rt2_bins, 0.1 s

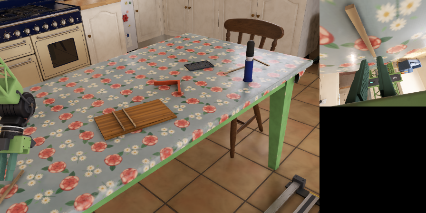R 672 125 40, -69 -14 -71, 19 -98 0, 18. Base. Camera 230 -563 633, 81 30 -50, 31 -95 -7

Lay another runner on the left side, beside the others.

0 127 127 122 128 128 128 211 128 128 128
